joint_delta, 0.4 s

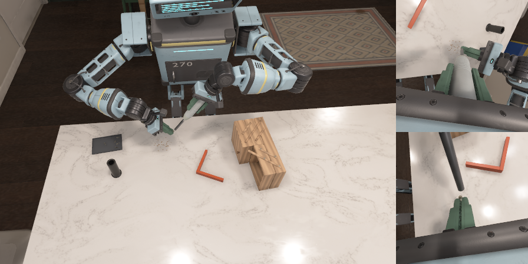R joints 78 57 -66 125 -91 63 -30, 391 -129 152, 0 60 -80, 100 0 0, 2. L joints 111 30 -75 119 -85 70 -91, 396 -19 303, 1 -55 -84, 0 -84 55, 32. Torso joints 434. Base. Camera 1159 -60 1166, -60 4 -80, 8 100 -1

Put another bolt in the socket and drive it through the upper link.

R512487504494505511509498 L500501501501501500500469 B500500500
